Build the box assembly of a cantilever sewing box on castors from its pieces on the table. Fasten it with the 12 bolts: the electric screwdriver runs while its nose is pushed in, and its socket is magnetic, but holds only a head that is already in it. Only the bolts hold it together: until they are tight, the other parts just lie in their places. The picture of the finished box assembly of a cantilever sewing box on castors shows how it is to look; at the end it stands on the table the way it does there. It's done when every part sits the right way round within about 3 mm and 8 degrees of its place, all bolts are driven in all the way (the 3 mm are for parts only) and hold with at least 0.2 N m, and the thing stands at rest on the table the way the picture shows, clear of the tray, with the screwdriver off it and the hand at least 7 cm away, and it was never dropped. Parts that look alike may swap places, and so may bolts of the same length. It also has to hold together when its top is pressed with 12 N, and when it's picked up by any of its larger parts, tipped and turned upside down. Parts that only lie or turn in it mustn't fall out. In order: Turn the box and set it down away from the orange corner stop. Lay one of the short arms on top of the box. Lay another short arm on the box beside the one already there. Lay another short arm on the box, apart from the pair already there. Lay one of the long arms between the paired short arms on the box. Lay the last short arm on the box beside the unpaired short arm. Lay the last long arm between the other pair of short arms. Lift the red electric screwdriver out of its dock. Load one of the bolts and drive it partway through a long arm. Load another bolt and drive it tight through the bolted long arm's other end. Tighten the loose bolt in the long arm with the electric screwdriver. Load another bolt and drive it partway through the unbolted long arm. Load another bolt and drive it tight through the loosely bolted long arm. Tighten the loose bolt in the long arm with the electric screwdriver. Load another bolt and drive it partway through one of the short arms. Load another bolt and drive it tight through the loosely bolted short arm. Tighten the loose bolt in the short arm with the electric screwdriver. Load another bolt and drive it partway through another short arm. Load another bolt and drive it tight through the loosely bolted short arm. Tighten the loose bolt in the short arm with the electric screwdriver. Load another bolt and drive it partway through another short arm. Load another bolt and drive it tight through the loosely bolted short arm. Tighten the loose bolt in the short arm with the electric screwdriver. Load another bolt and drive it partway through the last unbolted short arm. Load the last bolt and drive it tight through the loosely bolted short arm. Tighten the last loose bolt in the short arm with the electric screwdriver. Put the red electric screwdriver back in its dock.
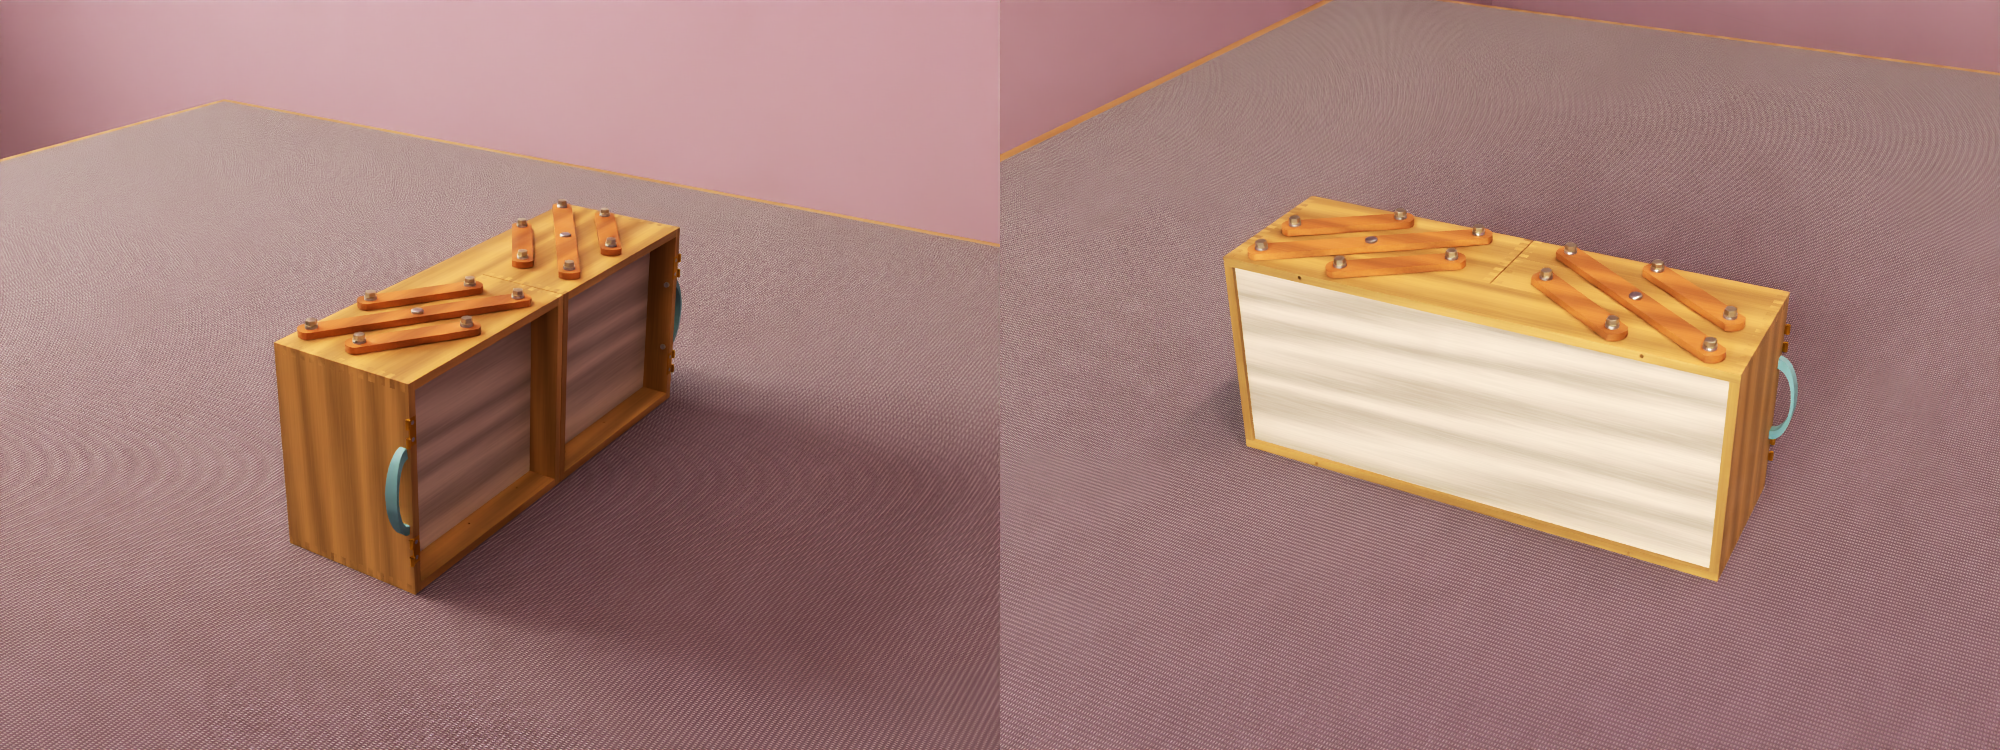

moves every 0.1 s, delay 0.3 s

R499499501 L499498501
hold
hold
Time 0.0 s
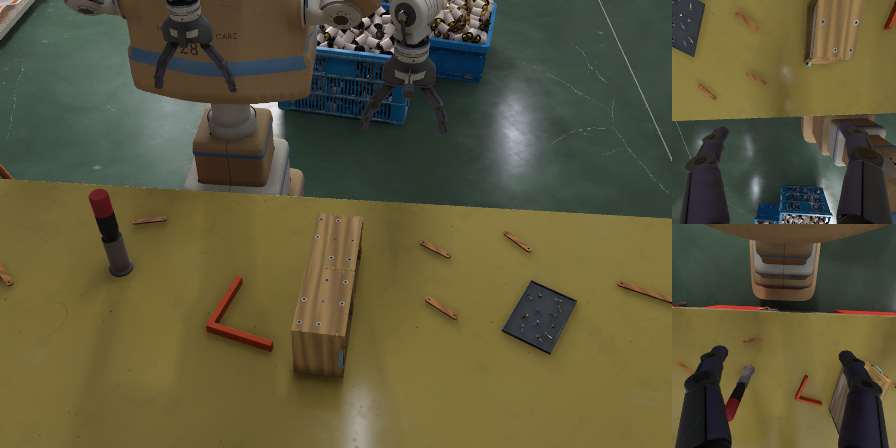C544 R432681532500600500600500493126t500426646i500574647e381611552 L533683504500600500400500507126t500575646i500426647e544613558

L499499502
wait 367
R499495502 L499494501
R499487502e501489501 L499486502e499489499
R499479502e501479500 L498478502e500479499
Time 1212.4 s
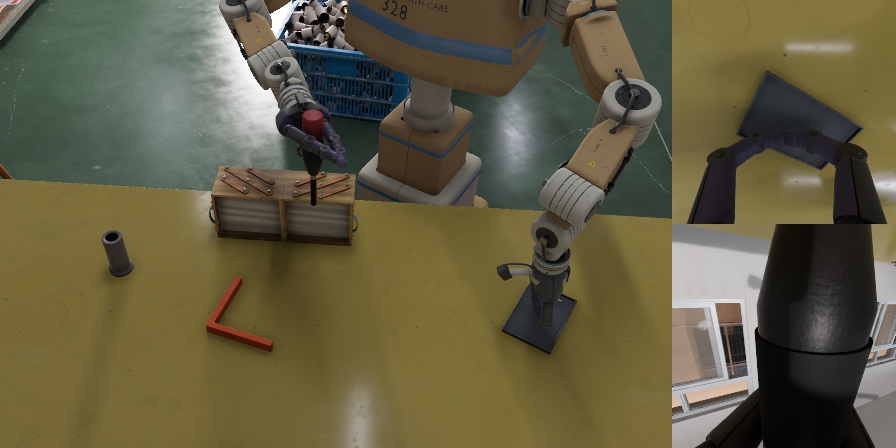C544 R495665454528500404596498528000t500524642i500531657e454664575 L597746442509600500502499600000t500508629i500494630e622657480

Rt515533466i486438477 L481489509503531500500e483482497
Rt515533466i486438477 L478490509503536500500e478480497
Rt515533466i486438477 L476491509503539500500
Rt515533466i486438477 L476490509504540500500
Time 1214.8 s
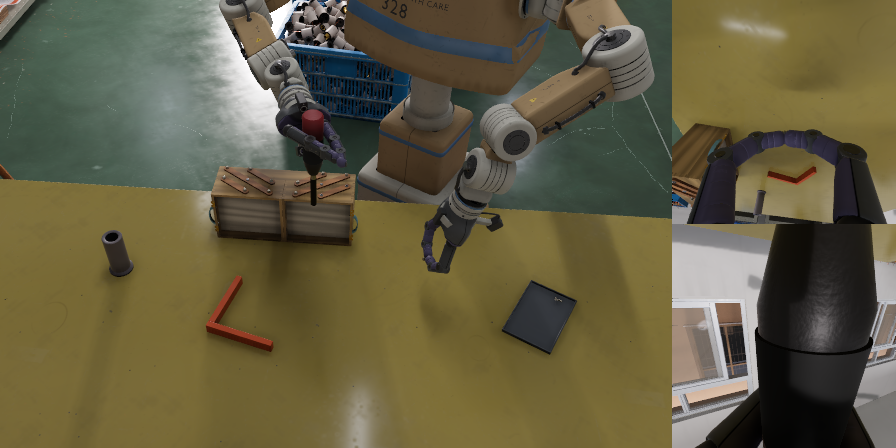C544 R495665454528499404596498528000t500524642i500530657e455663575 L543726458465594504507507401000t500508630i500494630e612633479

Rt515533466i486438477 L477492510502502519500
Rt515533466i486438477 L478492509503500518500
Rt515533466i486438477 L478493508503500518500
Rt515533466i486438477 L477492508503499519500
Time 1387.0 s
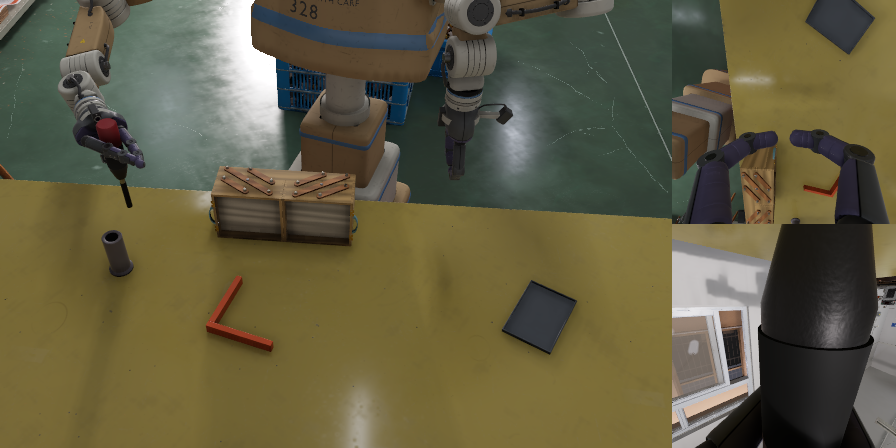C544 R409679467551502414586499550000t500524642i500531657e377663585 L554694485501600500501500400011t500514630i500486631e601616508

Rt515533466i482440478 B503489507
Rt515533466i482440478 B502489507
Rt515533466i482440478 B502490507
Rt515533466i482440479 B503490507
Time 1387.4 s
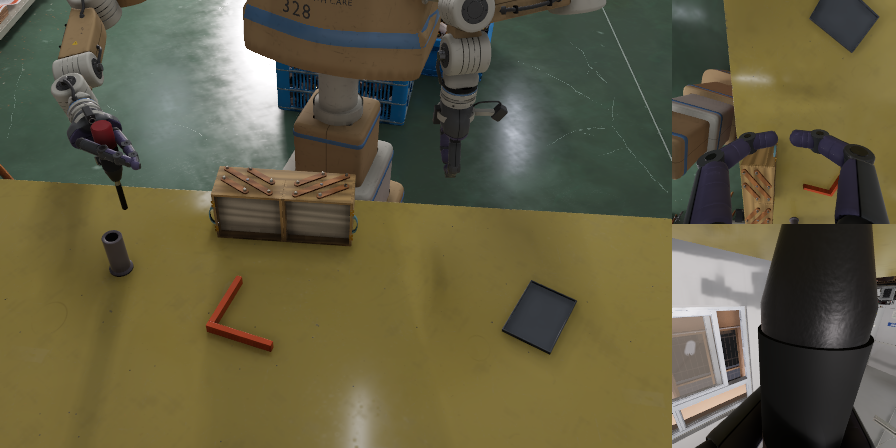C544 R408679466552502415585499552000t500524642i500531657e373663583 L552694486500600500503500400011t500514630i500486631e598616511

Rt515533466i482440479 B503490507
Rt515533466i482440479 B502491506
Rt515533466i482440479 B502491506
Rt515533466i482440479 B502492505
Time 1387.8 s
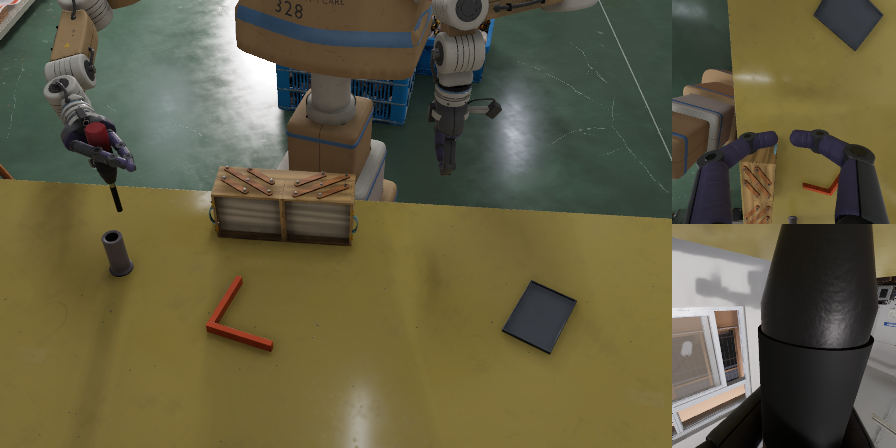C544 R406679464554502416584499554000t500524642i500531657e369663581 L550694488500600500505500400011t500514630i500486631e595616513

Rt515533466i482440479 B502493505
Rt515533466i482440479 B501495504
Rt515533466i482440479 B501496503
Rt515533466i482440479 B501496502
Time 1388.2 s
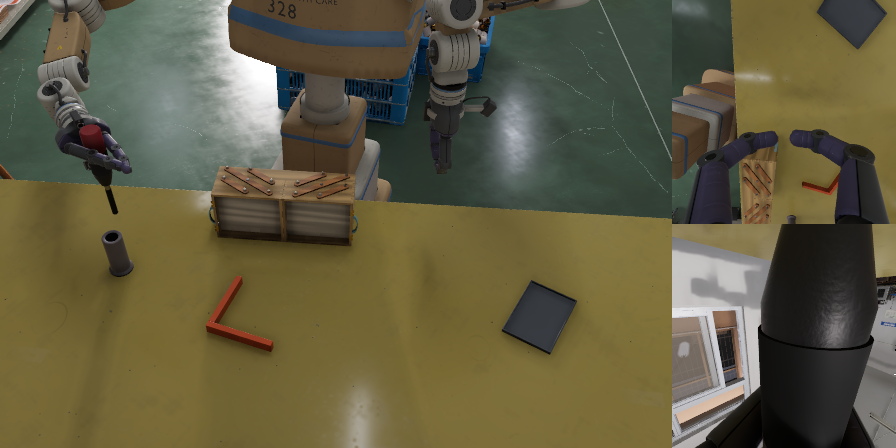C544 R405679463555502417583499555000t500524642i500531657e365663579 L548694489501600500507500400011t500514630i500486631e593616515

Rt515533466i482440478
Rt515533466i482440478
Rt515533466i482440478 B500498501
Rt515533466i482440479 B501496503
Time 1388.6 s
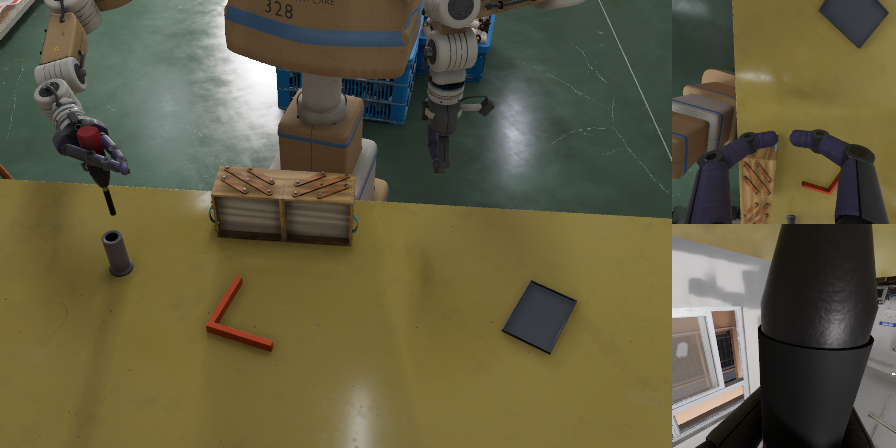C544 R404679462556502417583499556000t500524642i500531657e364663578 L547694489501600500507500400011t500514630i500486631e592616516

Rt515533466i482440479 B501494505
Rt515533466i482440479 B502492505
Rt515533466i482440479 B502491506
Rt515533466i482440479 B502491506
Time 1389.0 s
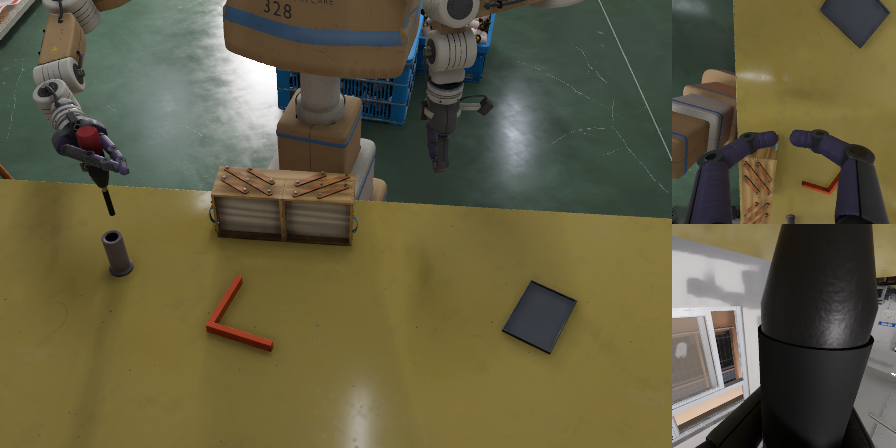C544 R404679462557502418582499557000t500524642i500531657e363663577 L547694490500600500508500400011t500514630i500486631e591616517

Rt515533466i482440479 B502492505
Rt515533466i482440479 B502494504
Rt515533466i482440479
Rt515533466i482440479
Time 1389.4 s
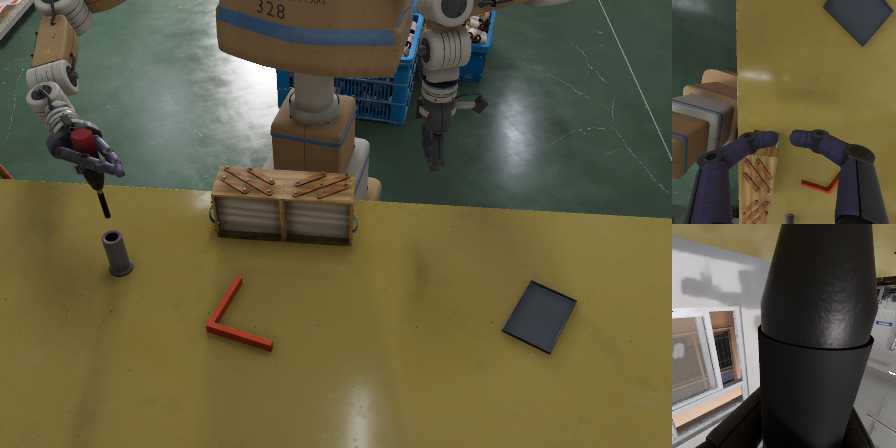C544 R402679461558502419582499558000t500524642i500531657e360663575 L545694491501600500510500400011t500514630i500486631e589616518

Rt515533466i482440478
Rt515533466i482440478
Rt515533466i482440478
Rt515533466i482440479
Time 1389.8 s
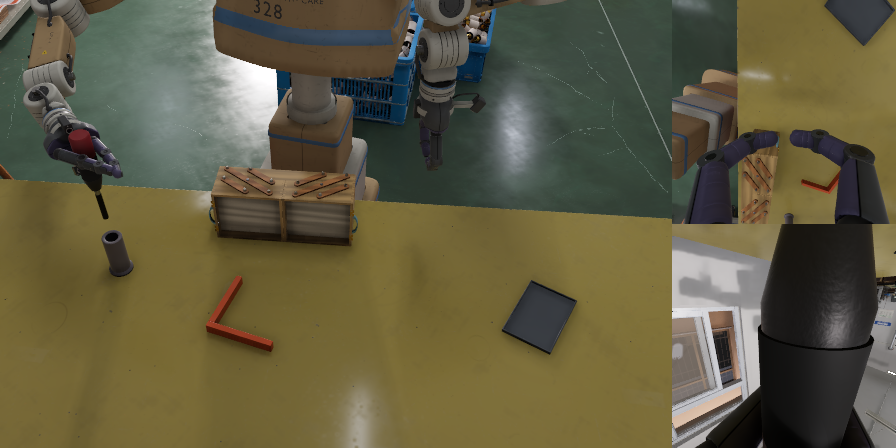C544 R402679460558502419581499558000t500524642i500531657e358663574 L544694491501600500510500401011t500514630i500486631e588616519

Rt515533466i482440479
Rt515533466i482440479
Rt515533466i482440479
Rt515533466i482440479
Rt515533466i482440479
R501498501500500500500t515533466i482440479
Rt515533466i482440479
Rt515533466i482440479
Rt515533466i482440479
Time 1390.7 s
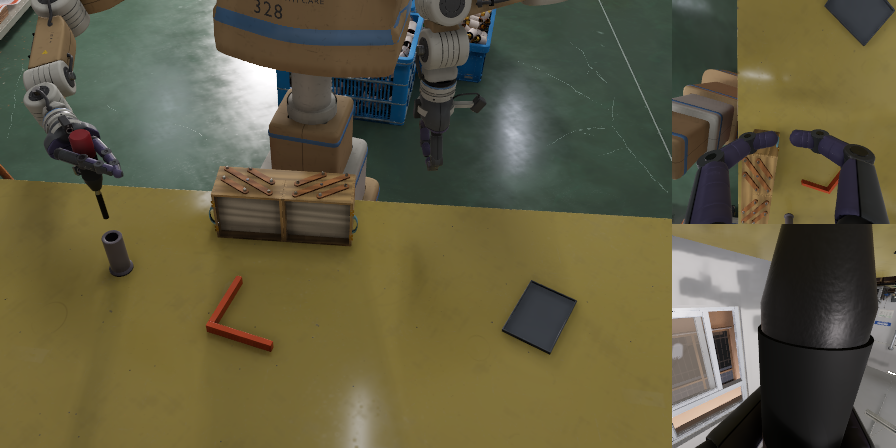C544 R402679460558502419581499558000t500524642i500531657e358663574 L544694491501600500510500401011t500514630i500486631e588616519

Rt515533466i482440478
Rt515533466i482440478
Rt515533466i482440478
Rt515533466i482440479
Rt515533466i482440479
R501500502t515533466i482440479
R501503501t515533466i482440479
R501507501t515533466i482440479
R501511501t515533466i482440479
R501514501t515533466i482440479
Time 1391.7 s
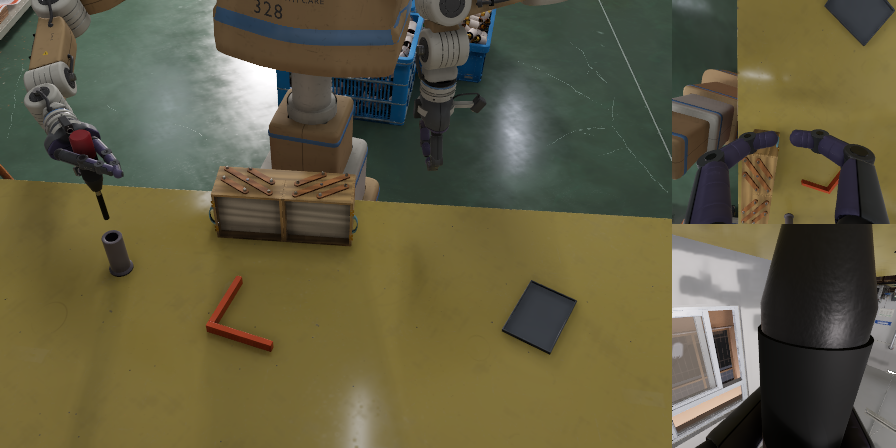C544 R402679460558501419581499558000t500524642i500531657e358663574 L544694491501600500510500401011t500514630i500486631e588616519

R501514501t515533466i482440479
R502510501t515533466i482440479
R501505500t515533466i482440478
R501501500t515533466i482440478
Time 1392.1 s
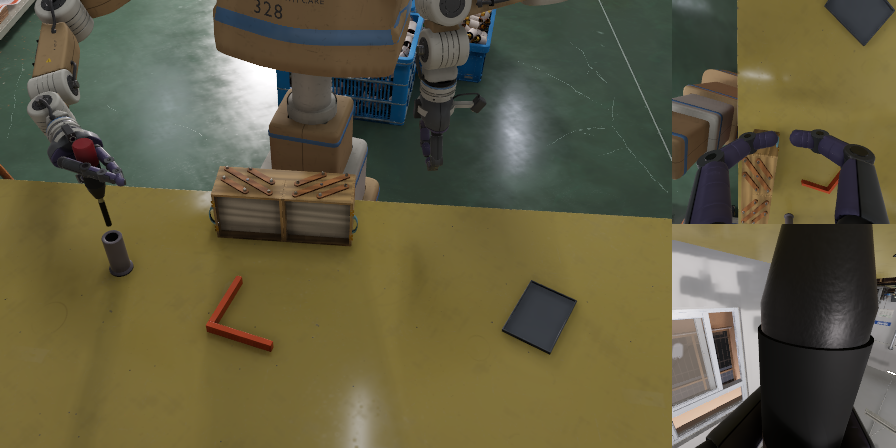C544 R402684460558501419581499558000t500524642i500531657e360666574 L544694491501600500510500401011t500514630i500486631e588616519

R501499501t515533466i482440478
Rt515533466i482440479
Rt515533466i482440479
Rt515533466i482440479
